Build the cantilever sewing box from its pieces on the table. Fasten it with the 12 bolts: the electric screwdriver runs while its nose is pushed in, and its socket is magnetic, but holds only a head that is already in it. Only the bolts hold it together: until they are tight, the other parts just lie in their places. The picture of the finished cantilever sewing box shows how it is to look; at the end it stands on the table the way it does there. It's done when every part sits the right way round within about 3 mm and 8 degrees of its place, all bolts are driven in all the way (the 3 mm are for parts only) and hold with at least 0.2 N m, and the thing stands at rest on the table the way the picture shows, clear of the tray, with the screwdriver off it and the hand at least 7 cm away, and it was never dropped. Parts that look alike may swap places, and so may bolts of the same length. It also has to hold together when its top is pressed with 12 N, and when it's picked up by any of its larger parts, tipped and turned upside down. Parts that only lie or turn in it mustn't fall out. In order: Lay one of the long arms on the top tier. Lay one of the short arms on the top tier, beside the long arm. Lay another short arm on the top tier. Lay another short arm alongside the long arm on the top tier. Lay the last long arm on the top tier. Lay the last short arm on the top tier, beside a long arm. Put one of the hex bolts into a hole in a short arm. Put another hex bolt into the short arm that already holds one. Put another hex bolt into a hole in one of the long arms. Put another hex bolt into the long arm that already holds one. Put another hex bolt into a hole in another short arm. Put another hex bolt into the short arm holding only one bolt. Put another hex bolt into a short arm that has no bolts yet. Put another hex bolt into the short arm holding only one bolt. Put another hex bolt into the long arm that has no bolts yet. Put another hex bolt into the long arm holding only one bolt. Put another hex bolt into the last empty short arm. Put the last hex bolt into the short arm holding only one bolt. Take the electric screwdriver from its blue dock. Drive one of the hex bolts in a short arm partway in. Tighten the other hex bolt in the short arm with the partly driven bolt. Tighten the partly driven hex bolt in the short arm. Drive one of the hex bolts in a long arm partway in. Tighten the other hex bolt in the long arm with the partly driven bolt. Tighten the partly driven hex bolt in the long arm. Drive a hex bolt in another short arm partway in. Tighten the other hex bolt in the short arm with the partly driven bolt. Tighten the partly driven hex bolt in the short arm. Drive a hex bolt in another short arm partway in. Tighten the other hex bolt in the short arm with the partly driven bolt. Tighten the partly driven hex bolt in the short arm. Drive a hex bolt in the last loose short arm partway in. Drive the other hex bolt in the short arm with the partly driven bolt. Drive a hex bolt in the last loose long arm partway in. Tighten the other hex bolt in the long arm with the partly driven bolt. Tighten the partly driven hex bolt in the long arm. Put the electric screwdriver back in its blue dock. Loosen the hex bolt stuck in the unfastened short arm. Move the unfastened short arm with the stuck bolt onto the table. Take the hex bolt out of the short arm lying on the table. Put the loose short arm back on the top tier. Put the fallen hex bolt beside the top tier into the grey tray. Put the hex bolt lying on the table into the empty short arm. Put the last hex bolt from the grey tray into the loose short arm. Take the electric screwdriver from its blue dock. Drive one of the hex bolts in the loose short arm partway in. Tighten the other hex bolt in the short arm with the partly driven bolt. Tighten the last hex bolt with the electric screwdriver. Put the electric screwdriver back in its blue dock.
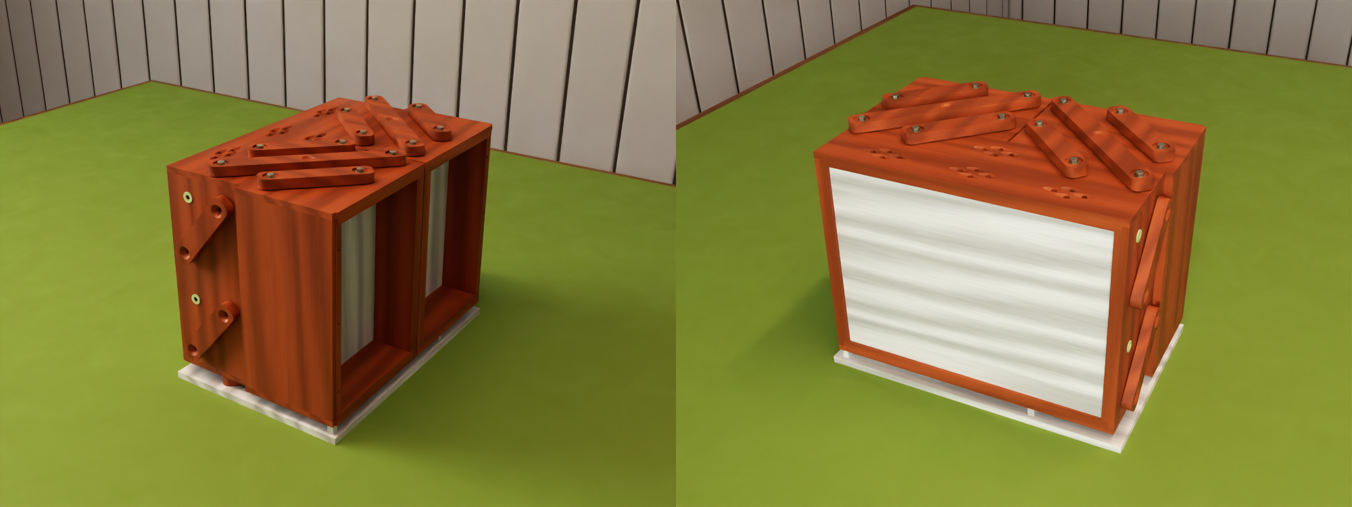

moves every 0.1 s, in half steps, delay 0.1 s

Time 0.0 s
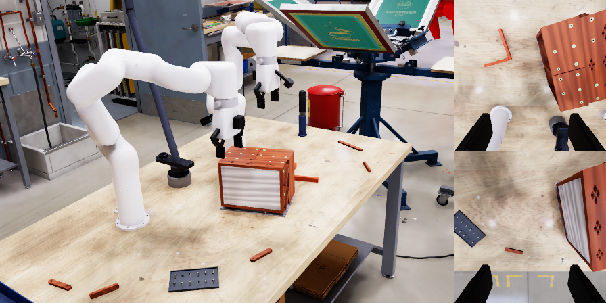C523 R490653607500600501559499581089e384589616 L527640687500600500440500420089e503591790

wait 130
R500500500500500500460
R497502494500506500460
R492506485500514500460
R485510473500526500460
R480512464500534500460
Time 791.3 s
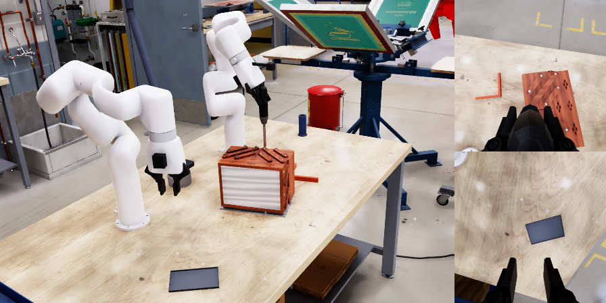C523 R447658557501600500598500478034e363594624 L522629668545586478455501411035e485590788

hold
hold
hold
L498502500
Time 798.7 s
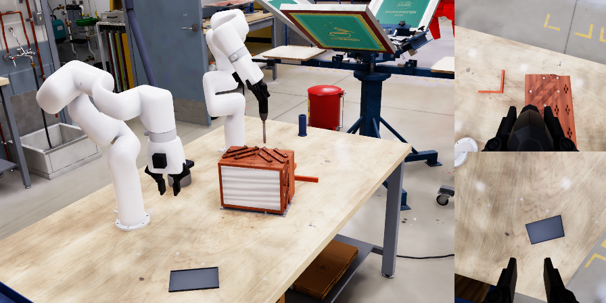C523 R447658557500600500598500478034e363594624 L522626668548586485469501405035e485589784

L500514502500468500500
L500510500500476500500
L502506500
L500506500
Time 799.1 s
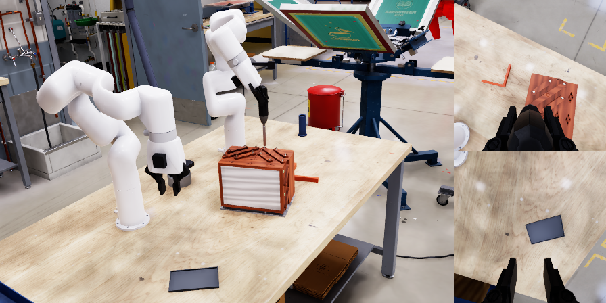C523 R447658557500600500598500478034e363594624 L522629668550586495488501401035e485588778

L498504500
L498504500
L498506500
hold
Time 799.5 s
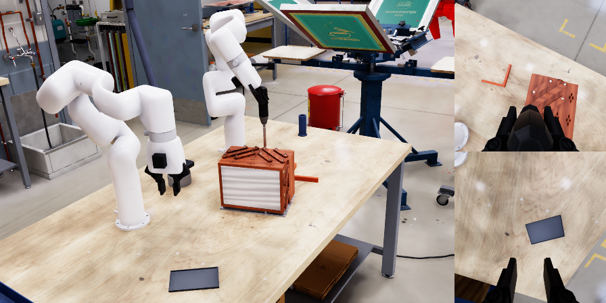C523 R447658557501600500598500478034e363594624 L522629668550586494487501401035e485588778

hold
hold
L502502502
hold
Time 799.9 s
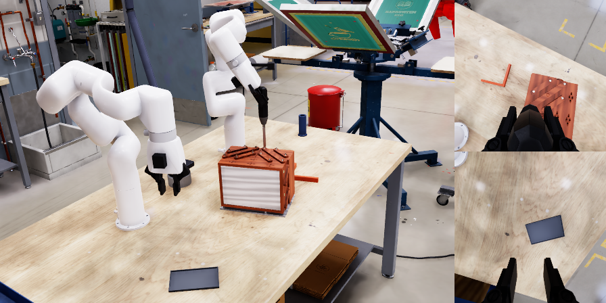C523 R447658557501600500598500478034e363594624 L522630668550586494487501401035e485588778

hold
hold
L500502500
hold
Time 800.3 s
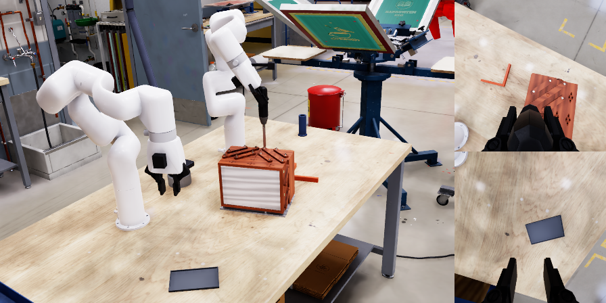C523 R447658557501600500598500478034e363594624 L522630668550586494487500401035e485588778

hold
hold
hold
L500500500
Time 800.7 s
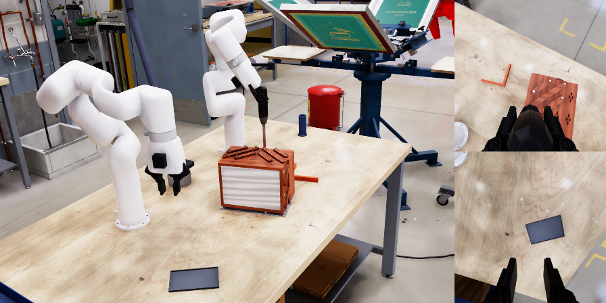C523 R447658557501600500598500478034e363594624 L522630668550586494487501401035e485588778

hold
hold
hold
hold
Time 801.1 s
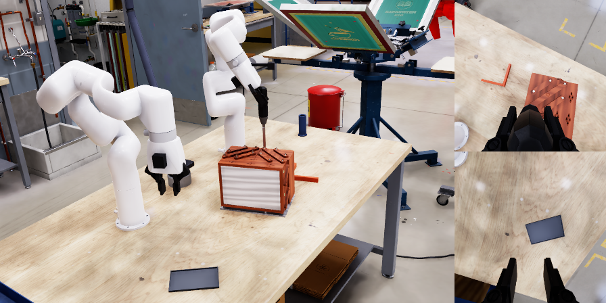C523 R447658557501600500598500478034e363594624 L522630668550586494487501401035e485588778

hold
hold
hold
L500500498
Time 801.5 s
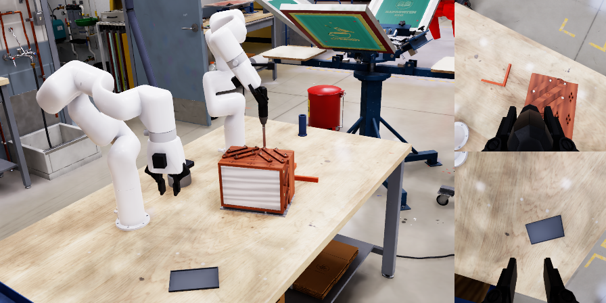C523 R447658557501600500598500478034e363594624 L522630668550586494487501401035e485588778

hold
L498500498
hold
L498500498
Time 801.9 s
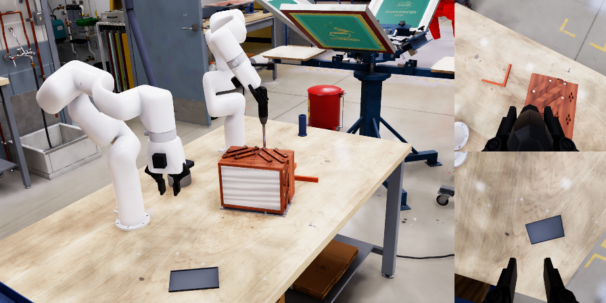C523 R447658557501600500598500478034e363594624 L522630668550586495487501401035e485588778

hold
hold
hold
hold
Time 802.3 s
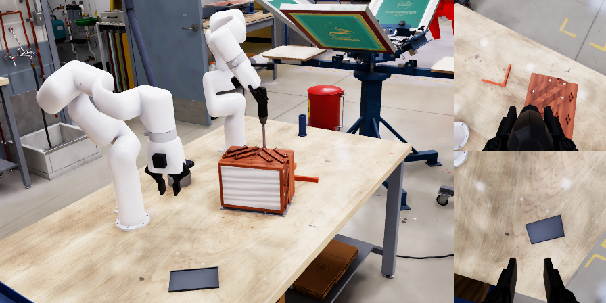C523 R447658557501600500598500478034e363594624 L521630668550586495487501401035e485588777

hold
hold
L502500502
hold
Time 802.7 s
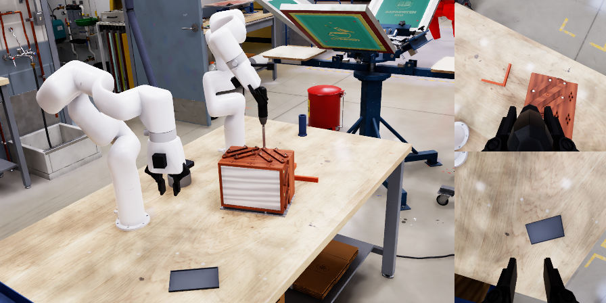C523 R447658557501600500598500478034e363594624 L521630668550586495487501401035e485588777

hold
L500502500
hold
hold
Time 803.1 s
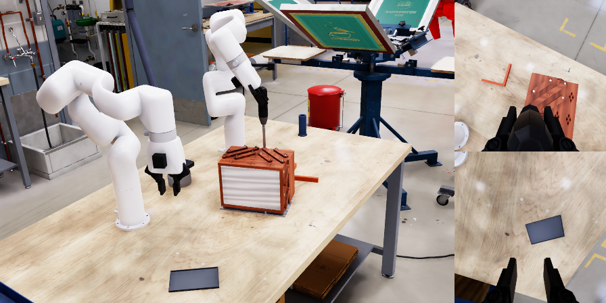C523 R447658557501600500598500478034e363594624 L522630668550586495488501401035e485588778

hold
hold
hold
hold
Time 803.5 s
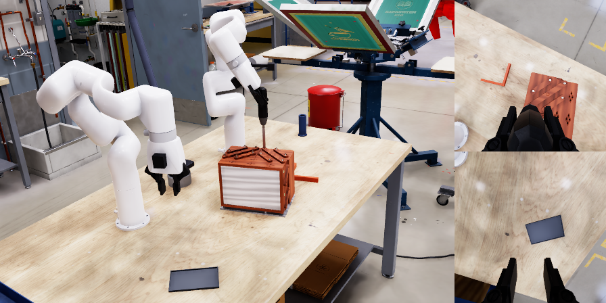C523 R447658557501600500598500478034e363594624 L522630668550587494487501401035e485588778

hold
L500498500
L500500500
L498504500
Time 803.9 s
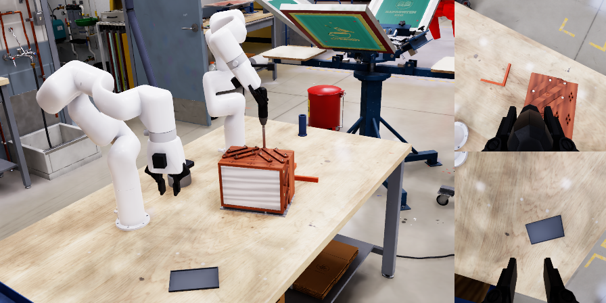C523 R447658557501600500598500478034e363594624 L522630668550587494487501401035e485588778

L500508502
L500510502
L500512502
L500512502
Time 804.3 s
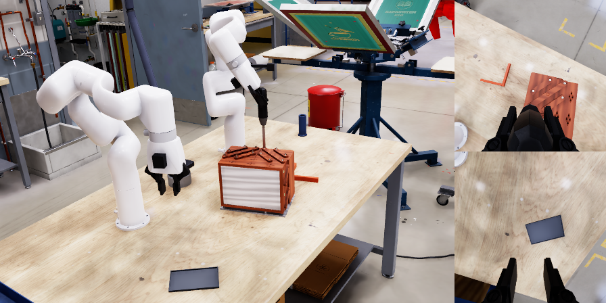C523 R447658557501600500598500478034e363594624 L521631668550586494487500401035e485588778

hold
hold
hold
hold
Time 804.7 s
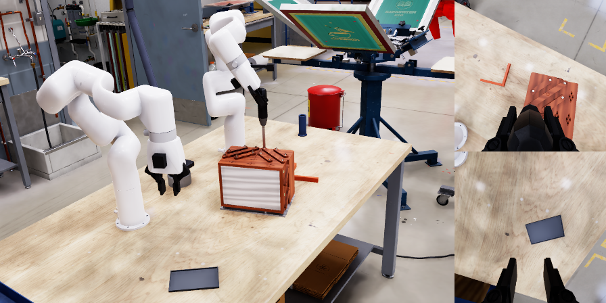C523 R447658557501600500598500478034e363594624 L521631668550586494487500401035e484588779

hold
L500512502
hold
hold
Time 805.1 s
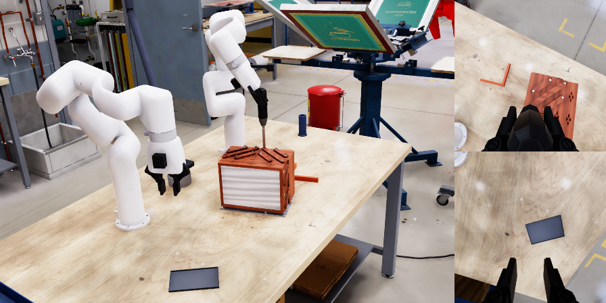C523 R447658557501600500598500478034e363594624 L521631668550586494487500401035e484588779

hold
L502508500
L502502498
L502498498
